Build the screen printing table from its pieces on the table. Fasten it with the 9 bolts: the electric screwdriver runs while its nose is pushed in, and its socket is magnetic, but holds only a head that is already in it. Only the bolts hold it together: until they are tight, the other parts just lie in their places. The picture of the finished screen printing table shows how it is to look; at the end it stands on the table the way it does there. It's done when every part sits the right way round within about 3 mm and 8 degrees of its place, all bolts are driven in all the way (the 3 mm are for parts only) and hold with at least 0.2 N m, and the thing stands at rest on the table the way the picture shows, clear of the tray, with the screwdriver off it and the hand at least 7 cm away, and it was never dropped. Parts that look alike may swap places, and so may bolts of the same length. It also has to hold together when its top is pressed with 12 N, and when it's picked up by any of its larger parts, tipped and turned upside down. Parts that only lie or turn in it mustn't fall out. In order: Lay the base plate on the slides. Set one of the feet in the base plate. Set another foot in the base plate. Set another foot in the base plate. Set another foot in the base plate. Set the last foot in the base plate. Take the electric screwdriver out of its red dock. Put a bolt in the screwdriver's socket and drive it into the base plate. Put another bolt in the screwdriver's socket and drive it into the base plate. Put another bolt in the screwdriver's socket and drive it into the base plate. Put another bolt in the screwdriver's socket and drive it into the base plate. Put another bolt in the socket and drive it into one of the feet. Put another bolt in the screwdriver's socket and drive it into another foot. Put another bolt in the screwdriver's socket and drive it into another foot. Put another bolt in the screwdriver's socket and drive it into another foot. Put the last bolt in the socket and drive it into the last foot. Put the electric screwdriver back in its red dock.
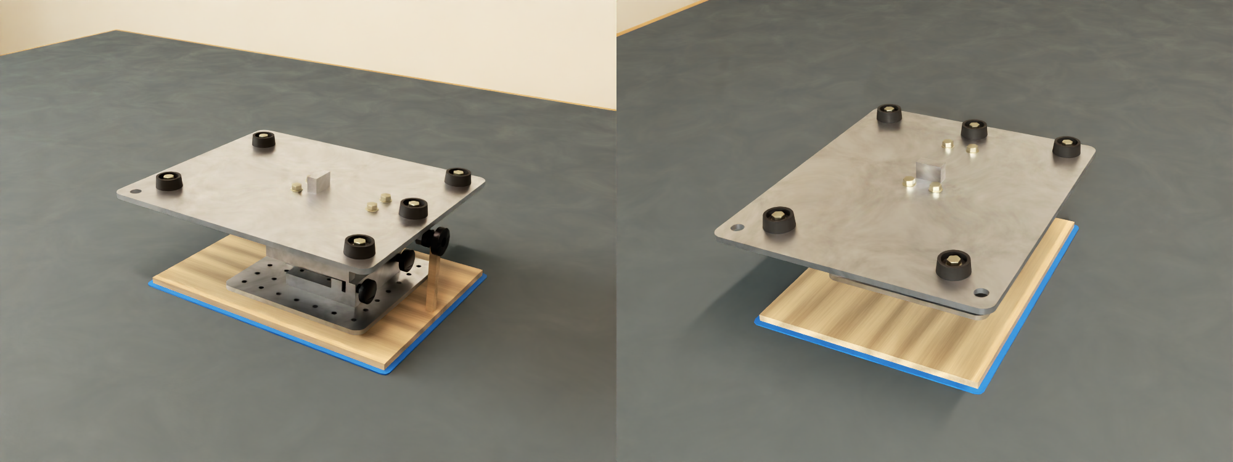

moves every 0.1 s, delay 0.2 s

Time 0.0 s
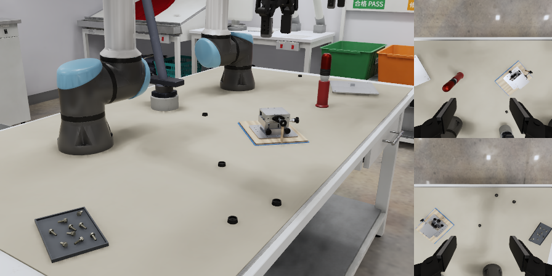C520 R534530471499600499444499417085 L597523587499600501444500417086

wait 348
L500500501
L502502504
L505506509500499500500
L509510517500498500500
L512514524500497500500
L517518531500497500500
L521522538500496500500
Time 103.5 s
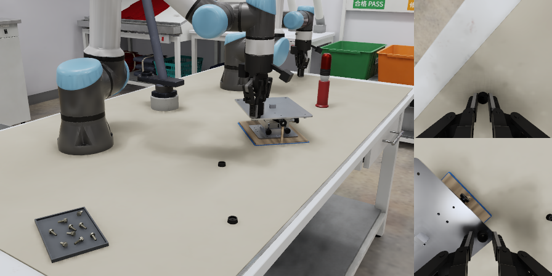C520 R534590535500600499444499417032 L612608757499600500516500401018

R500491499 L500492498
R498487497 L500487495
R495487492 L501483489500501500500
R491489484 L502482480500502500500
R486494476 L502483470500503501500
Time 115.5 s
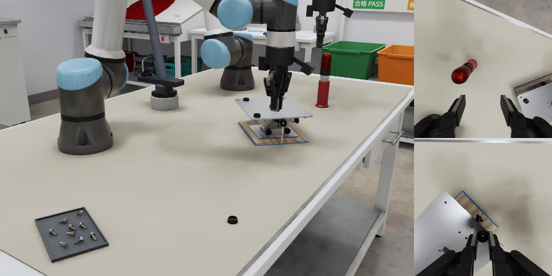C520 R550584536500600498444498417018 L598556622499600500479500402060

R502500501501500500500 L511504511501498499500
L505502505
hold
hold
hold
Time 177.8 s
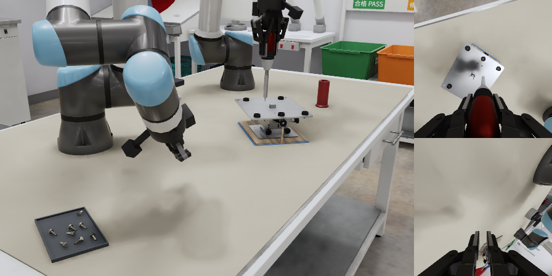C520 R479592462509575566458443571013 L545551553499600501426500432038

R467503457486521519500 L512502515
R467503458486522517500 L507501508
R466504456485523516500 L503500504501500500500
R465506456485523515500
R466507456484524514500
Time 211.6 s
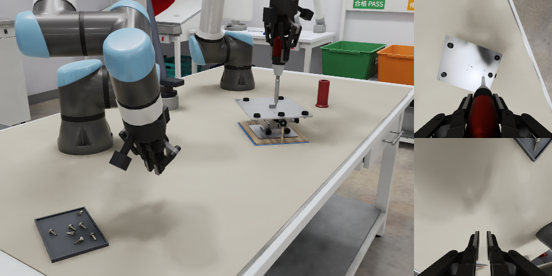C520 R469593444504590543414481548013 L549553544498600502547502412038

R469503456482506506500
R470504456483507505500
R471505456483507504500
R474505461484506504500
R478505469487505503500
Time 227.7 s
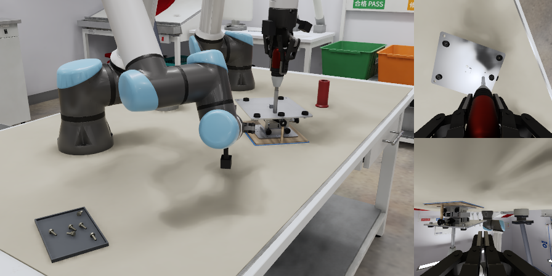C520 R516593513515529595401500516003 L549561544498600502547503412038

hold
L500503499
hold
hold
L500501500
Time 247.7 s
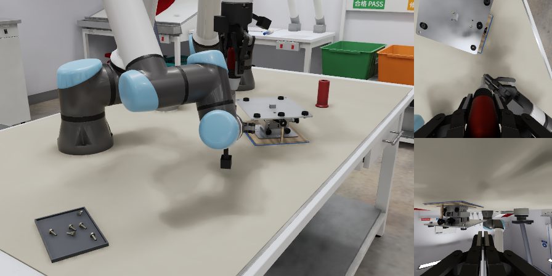C520 R516593513515528595401500516003 L517556515499600502547502412038

hold
L500500500
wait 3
L500500500500502500500
L500500500500505500500
L500500500500509500500
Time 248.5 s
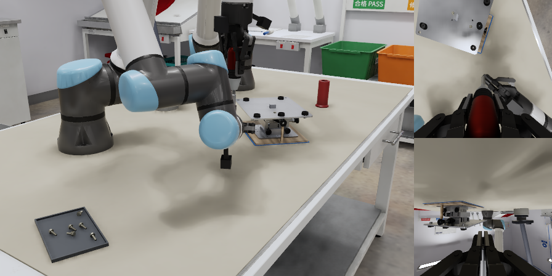C520 R516593513515528595401500516003 L517556515499600502547502412038

L500500500500512500500
L500500500500515500500
L500500500500518500500
L500500500500520500500
L500500500500520500500
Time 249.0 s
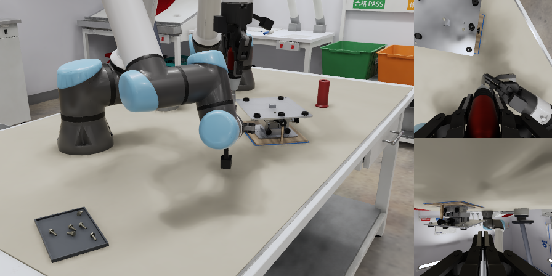C520 R516593513515528595401500516003 L517556515499600502527502404038

L500500500500520500500
L500500500500520500500
L500500499500520500500
L500500499500521500500
L500500500500520500500
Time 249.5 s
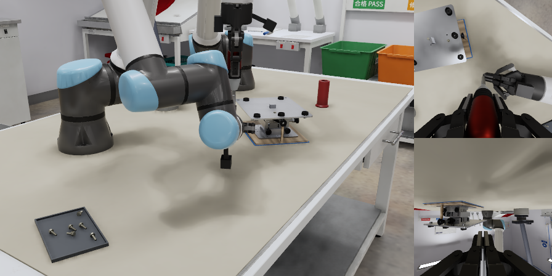C520 R516593513515528595401500516003 L517557515500600502489502401038

L500499500500520500500
L500499500500520500500
L500500499500520500500
L500500499500520500500
L500500500500519500500
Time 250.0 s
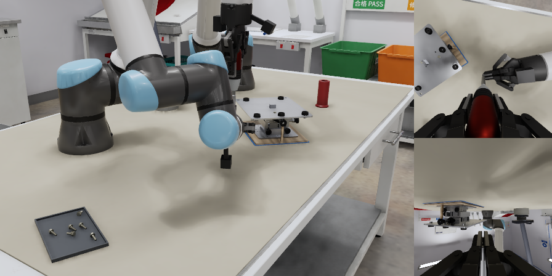C520 R516592513515528595401500516003 L517557515500600502453502412038

L500500500500516500500
L500500500500513500500
L500501500500509500500
L500501500500506500500
hold
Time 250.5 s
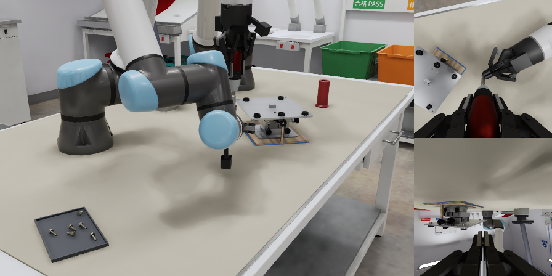C520 R516593513515528595401500516003 L517557515500600502428502430038

L500500500
hold
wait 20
R500500500500500500514
R500500500500500500508
hold
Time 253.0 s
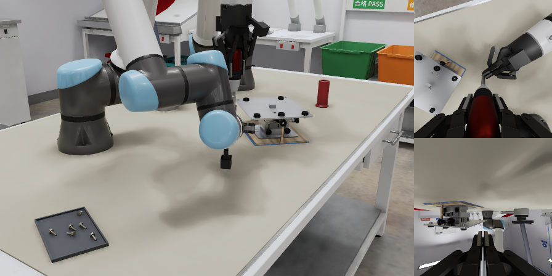C520 R516593513515528595401500516003 L517557515500600502426502433038

hold
R500500499 L500497500
R499499496 L500495500
R497498491499500499500 L500492501
R494497485497499498500 L502489502
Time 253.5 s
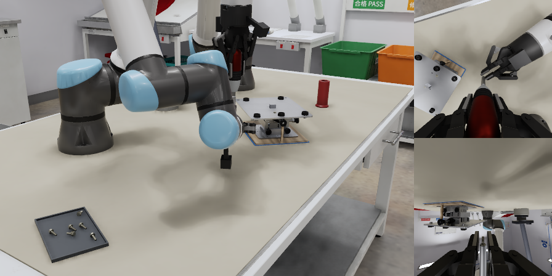C520 R516593512515528595401500516014 L517557515500600502426502433038

R488496477494499497500 L507487505
R482496470490498495500 L514486510
R476498464486496493500 L521487517
R471500462483495491500 L528490523
R468500460480493490496 L534494527
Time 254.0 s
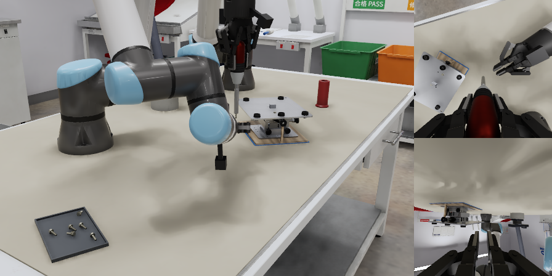C520 R508591498515541590401510512014 L522551519500600502426501433038

R466500459479492490500 L539499530
R466501458479492491500 L540502531
R466502457479491492500 L540503531
R467502458479490493500 L536503528
R466502459478489493500 L530504524
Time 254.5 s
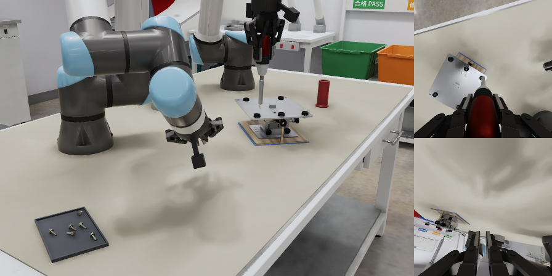C520 R492591479515565574404528495010 L540551533499600502426501433038

R466502459479488494500 L522504519
R466503458479488495500 L514503513
R466504457479487496500 L508502507
R466504457479487497500
R466505458479487498500
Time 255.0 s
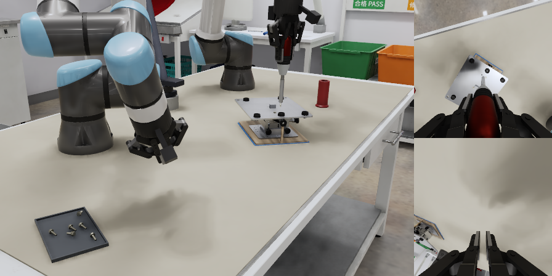C520 R473593456512586549412532465010 L553553544500600502426501433038

R465505460479486499500
R466506460480486500500
R467507458480486501500
R470506461481487501500
R474504467484489501500
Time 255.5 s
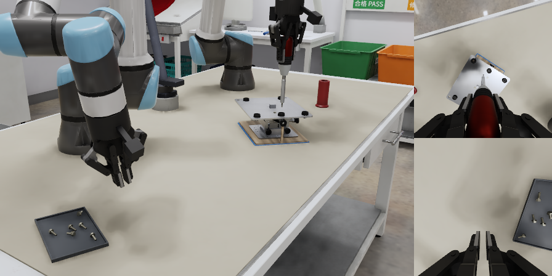C520 R455595434508598518425518436010 L553553544500600502426501433038

R480503475488492502500
R487502484492495502500
R492501490494497501500
hold
hold
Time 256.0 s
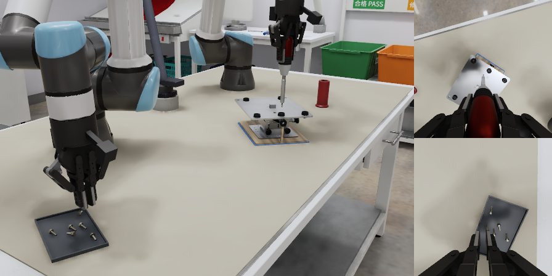C520 R444597420505600497436501423010 L553553544500600502426501433038

hold
hold
hold
hold
R500500500
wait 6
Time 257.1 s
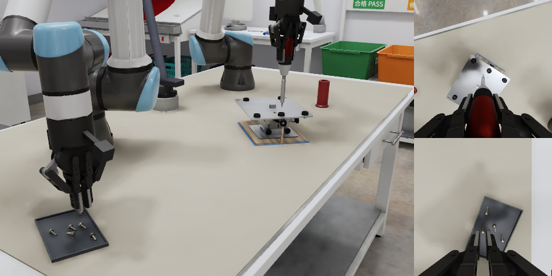C520 R443597419505600496437500422010 L553553544500600502426501433038

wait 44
R500502500
R501505500 L500500500
R501509500 L500502500
R501512499 L499505500
R501515498 L499506500
R501516499 L500506500
R501515500 L500505500
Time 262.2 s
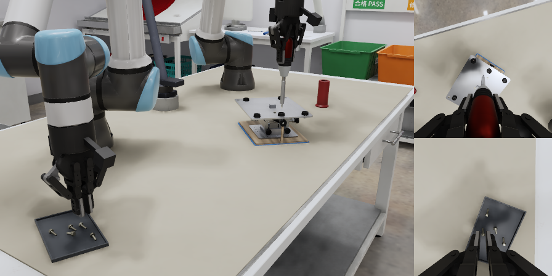C520 R444601419505600496437500422010 L553555544500600502426501433038

R501510499 L500505500
R501507500 L500503500
R501504500 L500502500
hold
hold
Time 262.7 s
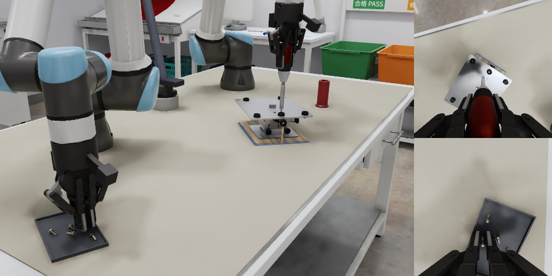C520 R444607419505600496437500422010 L553558544500600502426501433038

hold
R501502500500500500490
hold
hold
hold
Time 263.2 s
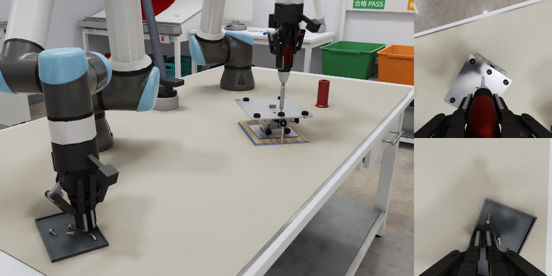C520 R445607419505600496437500422002 L553558544500600502426501433038

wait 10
R500499500 L500500500
R500495501 L500501500
R501490502501500500500 L500502500
R503485504502501500500 L500503500
R508483510504503500500 L500504500
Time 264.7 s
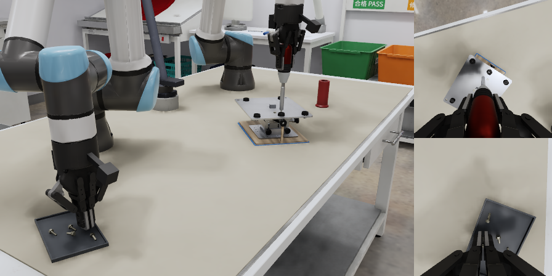C520 R445605419505600496437500422002 L553559544500600502426501433038

R513482517507506499500 L500504500
R520485526512508499500 L500505500
R526489534515510499500 L500505500
R529492539517512499500 L500504500
R531493543519513500500 L500504500
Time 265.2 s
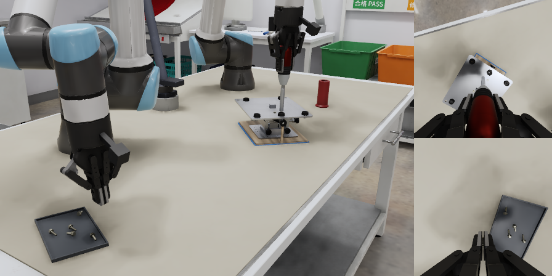C520 R453597430506599511428512431002 L553560544500600502426502433038

R532494544520513501500
R532494544520513501500
R532496543520512501500 L500504500
R532498543520512503500
R532498543520512504500 L500504500
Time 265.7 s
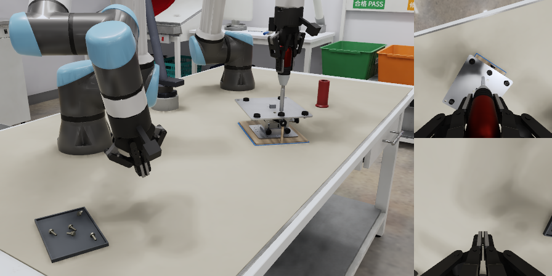C520 R470594453510591541414529457002 L553560544500600502426502433038

R533498543520511504500 L500504500
R534497543520511505500
R534498544520511506500 L500504500
R533499543520510507500
R532500541520509507500 L500504500
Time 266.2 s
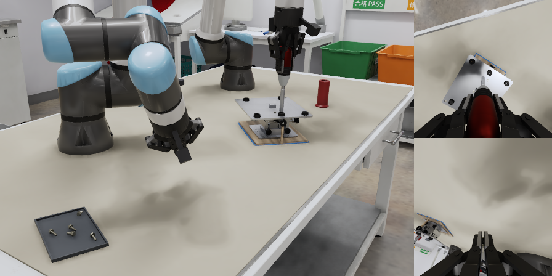C520 R488593477513573567405529486002 L553561544500600502426502433038

R532499541520509508500
R532498542520508508500 L500505500
R532498543521507509500
R531499541520506509500
R528500535517505508500
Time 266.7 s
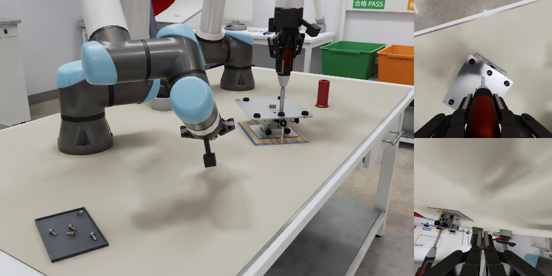C520 R506592499514548587401514508002 L553561544500600502426502433038

R523501529514505507500
R516501520510504504500
R510501512506502502500 L500504500
R504500506503501501500
R501500502 L500504500
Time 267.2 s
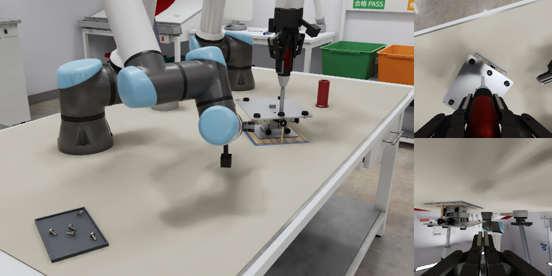C520 R516592513515529594401501516002 L553561544500600502426502433038

L500505500
hold
hold
hold
hold
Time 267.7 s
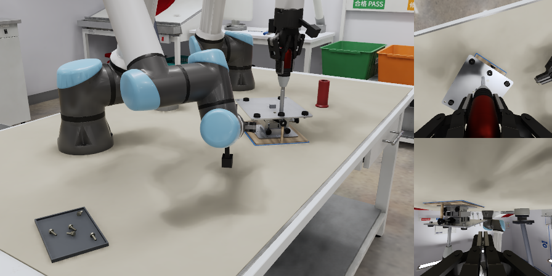C520 R517592513516529595401500516002 L553561544500600502426501433038

L500505500
hold
hold
hold
hold
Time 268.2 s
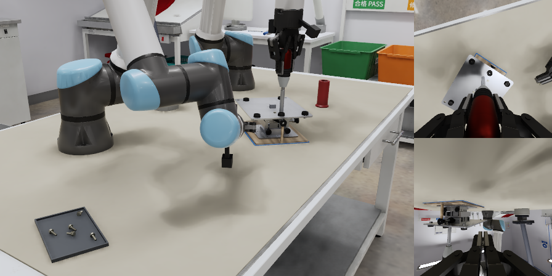C520 R517592513516529595401500516002 L553562544500600502426502433038

hold
hold
hold
hold
hold
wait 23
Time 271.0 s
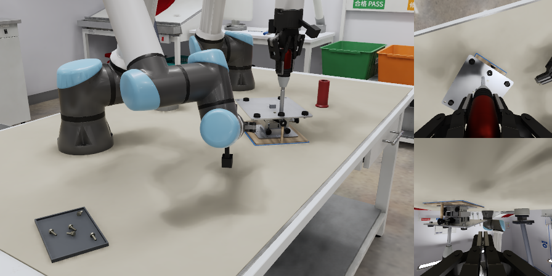C520 R517592513516529595401500516002 L553562544500600502426502433038

hold
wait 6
L500503500
L499500500
L499496500
L499491500
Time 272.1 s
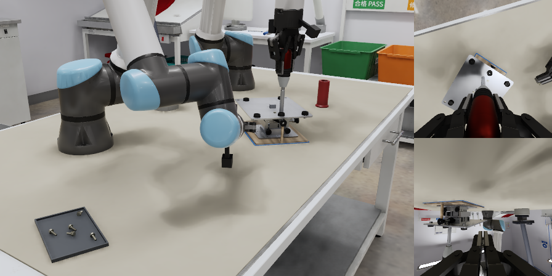C520 R517592513516529595401500516002 L553561544500600502426502433038

L498484498
L493477495
L487479490
L480483482
L472487475
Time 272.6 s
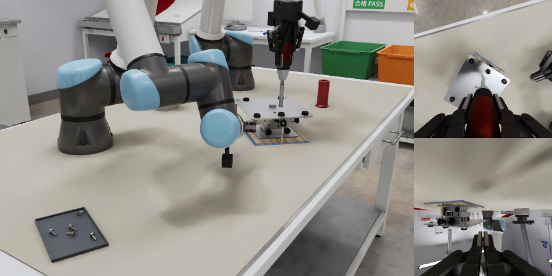C520 R517592513515529595401500516002 L551554543500600502426501433038

L464491470
L459495467
L457499466
L459501468
L464502472
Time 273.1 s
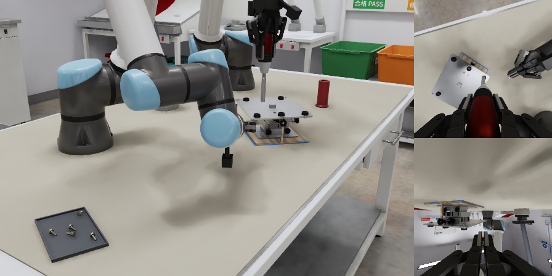C520 R517592513515529595401500516002 L533549528501600503426502433038

L472502479
L481502486
L489501492
L495501496
hold
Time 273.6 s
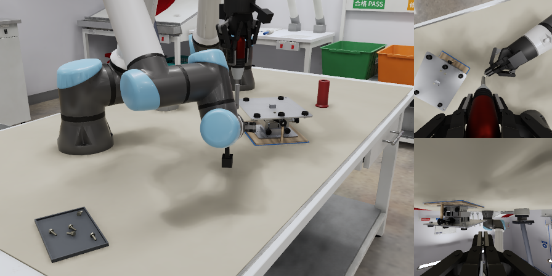C520 R517592513515529595401500516002 L517551516500600503426502433038

L501499500500500501500
hold
hold
hold
hold
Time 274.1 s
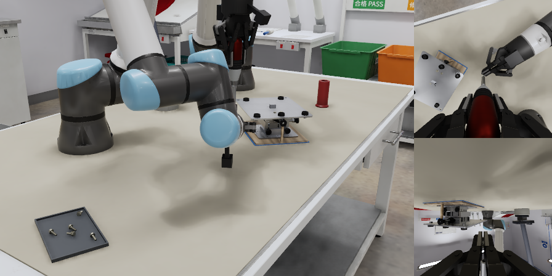C520 R517592513516529595401500516002 L517551515499600502426501433038

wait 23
L500500500
L500501501
L500504501
L501506501
L501507501
L501507501
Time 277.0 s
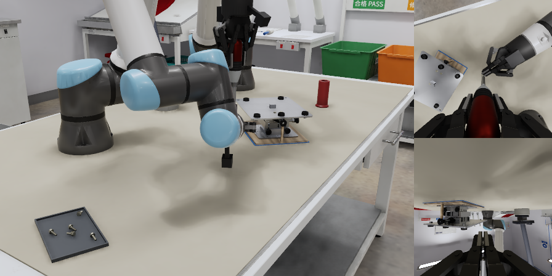C520 R517592513516529595401500516002 L517553516499600503426501433038

R500499500 L501506501
L501504501
L501502500
hold
L500501500
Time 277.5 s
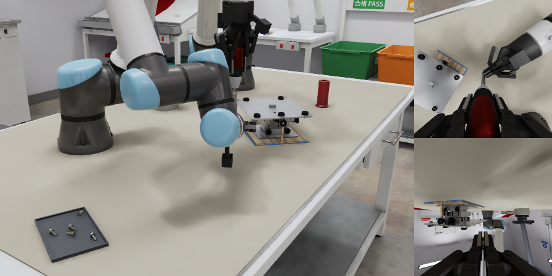C520 R517592513516529595401500516002 L518556516499600502426501433038

R500500500
hold
R500499500501500500500 L500500500
hold
hold
